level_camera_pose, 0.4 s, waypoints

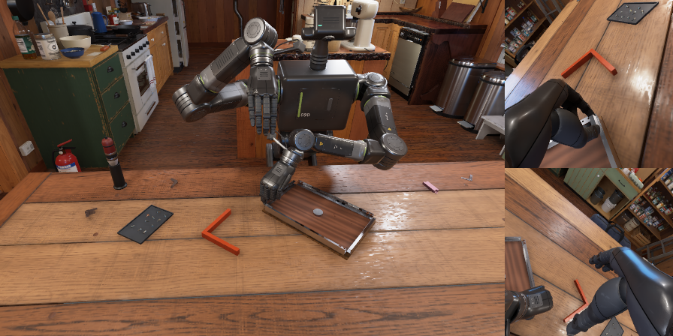R 43 321 732, 0 100 0, 5 0 -100, 96, tips 15 -12 123, 21 106 124, 4 106 125, -13 107 122, -28 104 102. L 52 611 758, -11 99 4, 66 5 75, 5, tips 15 -32 125, 16 -60 126, 7 -44 64, -10 -42 57, -21 -41 52. Base. Camera 658, 0 54 84, 100 0 0
R511580433500600500505500400096t500500500i500500500m500500500r500500500l500500500 L513653440489599504566505575005t500500500i500500500m500500500r500500500l500500500 B500500500

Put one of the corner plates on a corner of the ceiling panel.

L513653439490599502566505575007t500502500i500499500
